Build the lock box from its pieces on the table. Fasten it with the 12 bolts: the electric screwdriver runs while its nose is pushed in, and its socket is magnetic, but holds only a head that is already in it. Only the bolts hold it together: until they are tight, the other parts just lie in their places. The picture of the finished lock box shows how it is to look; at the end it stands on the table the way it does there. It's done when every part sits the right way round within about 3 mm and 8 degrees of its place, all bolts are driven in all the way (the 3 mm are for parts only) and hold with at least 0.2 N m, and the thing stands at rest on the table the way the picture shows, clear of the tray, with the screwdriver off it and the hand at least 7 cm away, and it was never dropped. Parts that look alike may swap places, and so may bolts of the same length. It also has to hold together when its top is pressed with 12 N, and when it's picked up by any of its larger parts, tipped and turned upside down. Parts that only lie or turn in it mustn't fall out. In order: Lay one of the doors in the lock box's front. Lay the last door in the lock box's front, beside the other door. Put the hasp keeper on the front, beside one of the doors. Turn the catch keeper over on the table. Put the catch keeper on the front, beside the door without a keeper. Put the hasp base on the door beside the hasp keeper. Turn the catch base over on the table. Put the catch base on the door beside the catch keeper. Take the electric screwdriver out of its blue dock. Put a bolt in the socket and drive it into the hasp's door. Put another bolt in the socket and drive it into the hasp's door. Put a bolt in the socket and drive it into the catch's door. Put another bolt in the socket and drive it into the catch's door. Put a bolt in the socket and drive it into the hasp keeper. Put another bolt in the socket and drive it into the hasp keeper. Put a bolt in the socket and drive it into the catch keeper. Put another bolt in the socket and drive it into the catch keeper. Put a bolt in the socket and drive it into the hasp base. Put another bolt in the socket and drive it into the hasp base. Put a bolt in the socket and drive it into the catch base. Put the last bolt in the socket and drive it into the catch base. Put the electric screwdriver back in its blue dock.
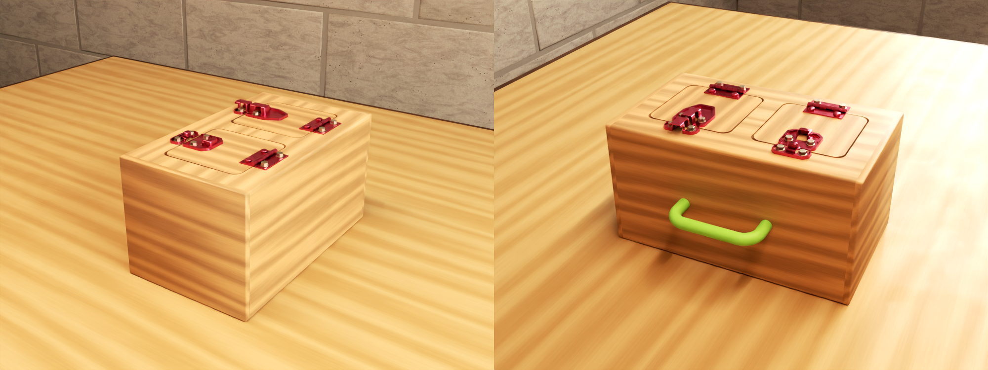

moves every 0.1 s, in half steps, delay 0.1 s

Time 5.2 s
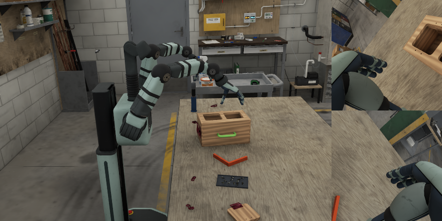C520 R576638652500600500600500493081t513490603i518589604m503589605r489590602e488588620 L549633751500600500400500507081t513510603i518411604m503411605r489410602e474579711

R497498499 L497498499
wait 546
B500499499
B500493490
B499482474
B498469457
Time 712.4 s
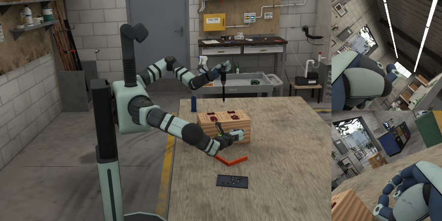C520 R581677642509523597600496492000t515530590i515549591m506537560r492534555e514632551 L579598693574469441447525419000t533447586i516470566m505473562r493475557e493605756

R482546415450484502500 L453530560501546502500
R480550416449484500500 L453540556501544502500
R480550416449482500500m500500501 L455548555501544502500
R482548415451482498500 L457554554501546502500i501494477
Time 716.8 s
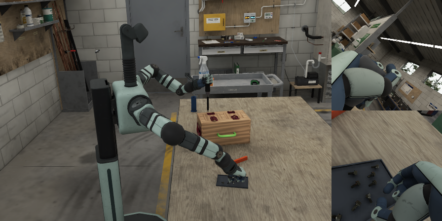C520 R570714588491596528596500530003t515528590i515550591m505537562r492534556e499628540 L556623720512469406405524480000t533447586i517470566m504473562r493475557e470621777

L497508499
L498504501
hold
hold
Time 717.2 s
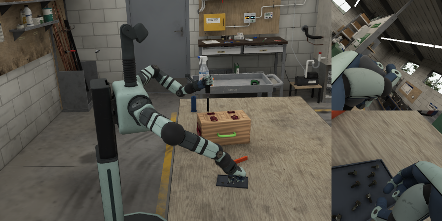C520 R570714588491596528596500530003t515528590i515550591m505537562r492534556e499628540 L556625720512469406405524480000t533447586i517470566m505473562r493475557e471622777

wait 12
Lm501489483
hold
hold
hold
hold
hold
hold
hold
hold
Lm500489483
hold
hold
hold
hold
hold
hold
hold
L496498499
L497500499
L497500499r501487486
L497502499
L496502499
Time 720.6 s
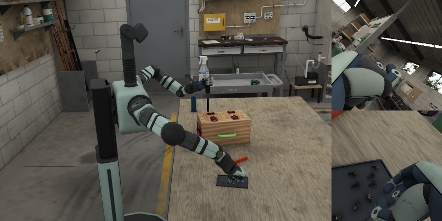C520 R570714588491596528596500530003t515528590i515550591m505537562r492534556e499628540 L556626720512469406405524480000t533447586i517470566m505473562r493475557e471622777

L496502499
hold
L498500501
Lr501488485
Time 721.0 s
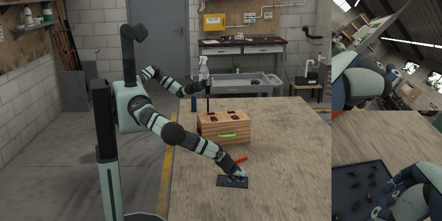C520 R570714588491596528596500530003t515528590i515550591m505537562r492534556e499628540 L556627720512469406405524480000t533447586i517470566m505473562r493475557e471623777

hold
hold
L496498499
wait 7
Lr501488484
hold
hold
hold
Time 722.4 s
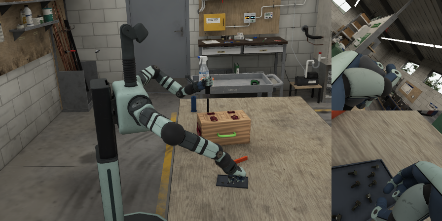C520 R570714588491596528596500530003t515528590i515550591m505537562r492534556e499628540 L556627720512469406405524480000t533447586i517470566m504473562r493475557e471623777

hold
hold
hold
hold
hold
Lm500489484
hold
hold
hold
hold
Lm500489483
hold
hold
hold
hold
hold
L498496501
hold
L496498501
L496498501
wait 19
Lm501489483
hold
hold
hold
hold
hold
hold
hold
Lm500489482
hold
hold
hold
L496500501i500494477
L496502499
L497502499
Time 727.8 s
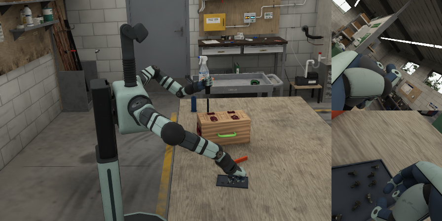C520 R570714588491596528596500530003t515528590i515550591m505537562r492534556e499628540 L556627720512469406405524480000t533447586i516470566m505473562r493475557e471623777

L497504499
L498506501
L497510499
L497512499500500500500
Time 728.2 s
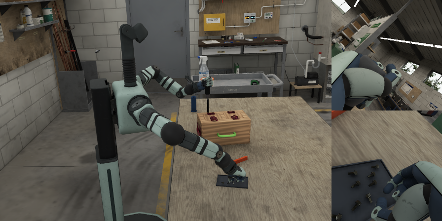C520 R570714588491596528596500530003t515528590i515550591m505537562r492534556e499628541 L556628720511470405405525480000t533447586i516470566m505473562r493475557e471623777

hold
L500510500
L500512500
hold
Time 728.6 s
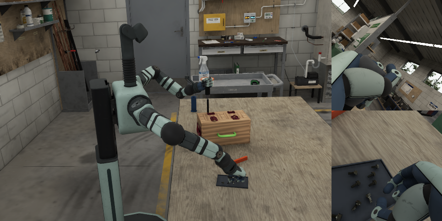C520 R570714588491596528596500530003t515528590i515550591m505537562r492534556e499628541 L556628720511470405405526481000t533447586i516470566m505473562r493475557e472624777

hold
hold
L499510503
Lr500488484
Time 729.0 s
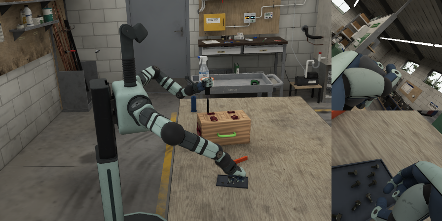C520 R570714588491596528596500530003t515528590i515550591m505537562r492534556e499628541 L556628719511470405405525481000t533447586i516470566m505473562r493475557e472624777

L499510503
L501512502
hold
hold
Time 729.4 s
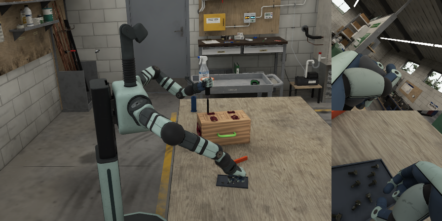C520 R570714588491596528596500530003t515528590i515550591m505537562r492534556e499628541 L556629719511470405405525481000t533447586i516470566m505473562r492475557e472624776

Lr501488484
hold
L499510503
hold
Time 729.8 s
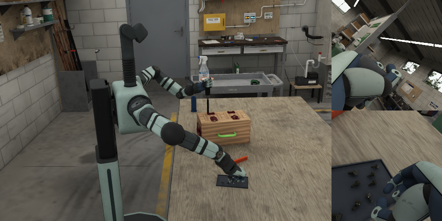C520 R570714588491596528596500530003t515528590i515550591m505537562r492534556e499628541 L556629719512470405405525481000t533447586i516470566m505473562r492475557e472624776

hold
hold
L498510501
hold
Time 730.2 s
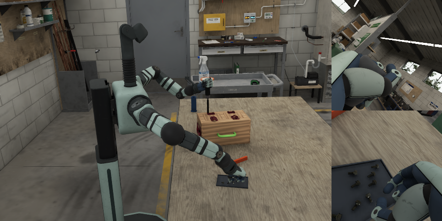C520 R570714588491596528596500530003t515528590i515550591m505537562r492534556e499628541 L556629719512470405405525480000t533447586i516470566m505473562r492475557e472624776

L499510503
L501512502
hold
Lr501488485
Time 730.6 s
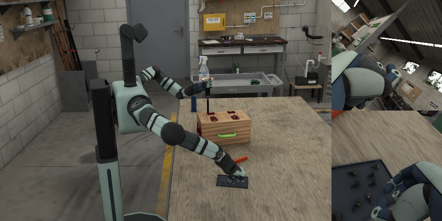C520 R570714588491596528596500530003t515528590i515550591m505537562r492534556e499628541 L556629719511470405405525481000t533447586i516470566m505473562r492475557e472624776

L499510503
hold
hold
hold
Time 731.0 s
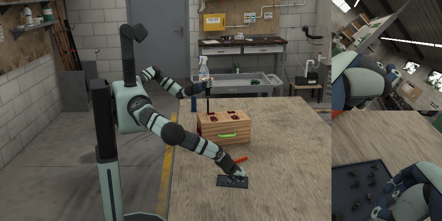C520 R570714588491596528596500530003t515528590i515550591m505537562r492534556e499628541 L556629719512470405405525480000t533447586i516470566m505473562r492475557e472624776

hold
hold
hold
Li501494477
hold
hold
hold
Lm500489483
hold
Li500494477
hold
hold
hold
hold
hold
hold
hold
hold
Lr501487485
hold
hold
hold
hold
hold
hold
Li500494477
hold
hold
hold
hold
hold
hold
hold
hold
hold
hold
hold
hold
hold
hold
hold
hold
Lm500489482
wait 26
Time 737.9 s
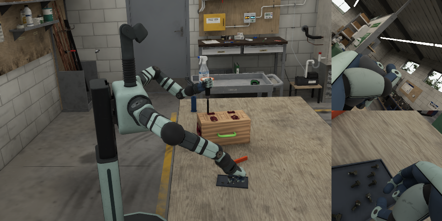C520 R570714588491596528596500530003t515528590i515550591m505537562r492534556e499628541 L556629719511470405405525481000t533447586i517470566m504473562r492475557e472624776

Lm500489483
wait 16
Lr500488486
hold
Lm501489483
hold
R498500501
R497504503499502498500 L499508503
R494508508499504498500 L499504503r501488485
R493514511500506500500 L499500504
R493518511 L499498504
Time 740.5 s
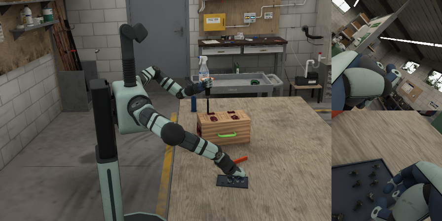C520 R569715589492596528596500528003t515528590i515550591m505537562r492534556e499628541 L556629719512470405405525481000t533447586i517470566m505473562r492475557e472624776

R494520508500504500500e510508505 L499494504
R496518506 L499488503m500489482
R497514503 L497478503
R498508501 L496468501
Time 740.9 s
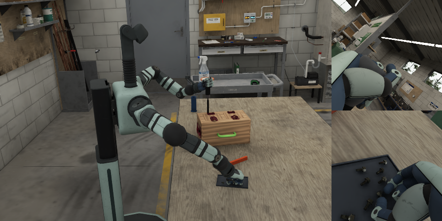C520 R569719590492596528597500525003t515528590i515550591m505537562r492534556e501629541 L557628720512470405405524480000t533447586i517470566m505473562r492475557e471624777

R497504499 L496470499
R497504497 L495474497
Rt499500501 L496480499
Ri500501501 L497484499
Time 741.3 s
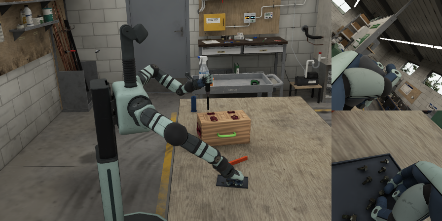C520 R569720591493596528597500525002t515529590i515550591m505537562r492534556e501629542 L556622720511469406405525480000t533447586i516470566m505473562r492475557e469621777

hold
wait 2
Rt498499501
hold
Rt499501501i500499501
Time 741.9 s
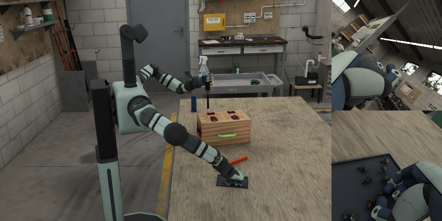C520 R569720591493596528597500525002t515529590i515550591m505537563r492534556e501629542 L556621720511469406405525480000t533447586i516470566m505473562r492475557e469620777

Rt500501500i500498500m500500499
R497502499t500505498i501495498m500500497r500500498
Rt500507496i501493496
Rt500507497i501494497m500500497r500500497
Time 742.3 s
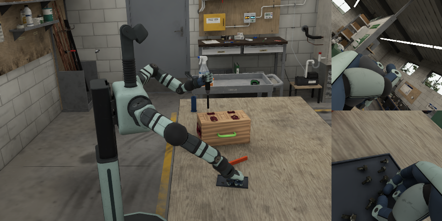C520 R569720591493596528597500525000t515533588i516546590m505537560r492534554e501629542 L556621720512469406405525480000t533447586i516470566m505473562r492475557e469620777

Rt500502500i500499500m500500497
Ri500498500r500500498 Lr501488484
Rt500503500i500497499m500500497r500500498
Rt501504499i501496498r500500498
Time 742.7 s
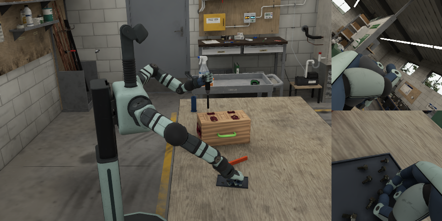C520 R569720590493596528597500525000t515533589i516546590m505537557r492534552e501629542 L556621720512469406405525480000t533447586i516470566m505473562r492475557e469620777

Rt501505498i501495498m500500498r500500498 Lm500489483
Rm500500498r500500498
Ri501494497m500500498r500500498
Rm500501498r500501498
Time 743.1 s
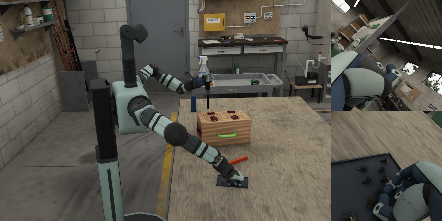C520 R569720590493596528597500525000t515534589i516546591m505537554r492534549e501629542 L556621720512469406405525480000t533447586i516470566m504473562r492475557e469620777

hold
Rt500505498r500501499
Rr500501499
hold
Rr500501499
R497498499
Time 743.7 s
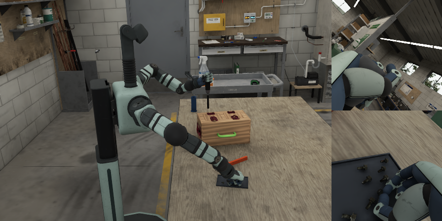C520 R569720590493596528597500525000t515534589i516546591m505538553r492536547e501629542 L556621720512469406405525480000t533447586i516470566m504473562r492475557e469620777

R497494499
R498488501
R498484501t501506498i501494497
R497484499
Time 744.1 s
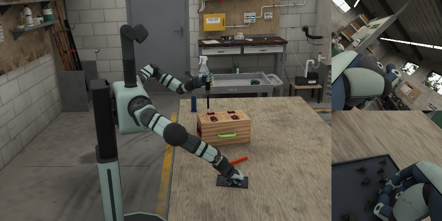C520 R569719590493596528597500525000t515534589i516546591m505538553r492536547e501629542 L556621720512469406405525480000t533447586i516470566m504473562r492475557e469620777

R497486499t501506497 Lr502488484
R496490501
Ri501493496 Li501494477
hold
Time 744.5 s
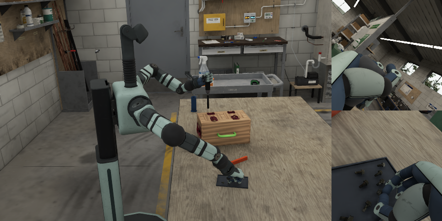C520 R569717590493596528597500525000t515534590i516546591m505538553r492536547e499629541 L556621720511469406405525480000t533447586i516470566m504473562r493475557e469620777

R497498499
hold
hold
hold
Li500494477
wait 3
Ri501494496
Lr501488484
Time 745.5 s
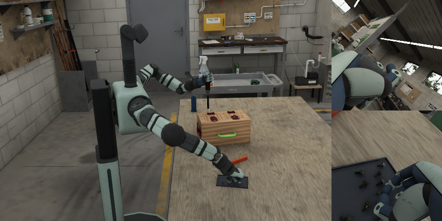C520 R569717590493596528597500525000t515534590i516545591m505538553r492536547e499629541 L556621720512469406405525480000t533447586i517470566m504473562r493475557e469620777

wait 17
Lm501489483
hold
hold
hold
hold
hold
hold
hold
hold
hold
Lm500489483
hold
hold
hold
hold
hold
hold
hold
hold
hold
hold
hold
hold
hold
hold
hold
R498496501 L496494501
R499494503 L496490501r500488484
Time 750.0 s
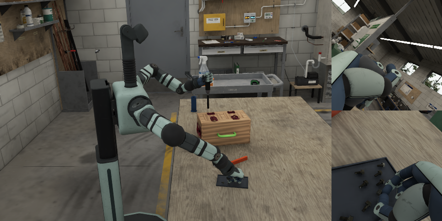C520 R569717590493596528597500525000t515534590i516545591m505538553r492536547e499629541 L556621720512469406405525480000t533447586i517470566m505473562r493475557e469620777

R505486509507502502500 L499484496
R515478520516502503500 L504476488
R526468533527504506500 L511470475
R533460548539506510500 L517466463
